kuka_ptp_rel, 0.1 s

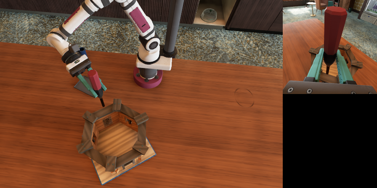R joints 58 19 103 23 111 17, 339 -153 334, 57 70 -43, 77 -64 -1, 30. Camera 707 46 936, -53 -6 -85, -12 99 0

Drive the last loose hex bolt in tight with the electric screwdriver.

PTP_REL {A1 -0.39, A2 3.06, A3 -4.62, A4 -0.12, A5 0.69, A6 1.16}
GRIP(0.2)
